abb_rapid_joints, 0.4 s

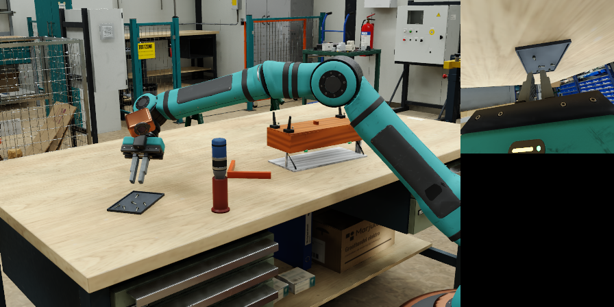R joints -35 38 68 44 87 -110, 723 645 53, -52 49 -70, -69 -73 0, 13. Camera -587 1229 505, 80 -54 -26, -57 -82 -2
MoveAbsJ [-34.7,38.1,67.6,43.7,87.4,-109.6], vmax, fine, tool0;
g_MoveTo 13.0;

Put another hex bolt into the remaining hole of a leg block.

MoveAbsJ [-34.7,38.1,68.1,43.7,86.7,-110.3], vmax, fine, tool0;
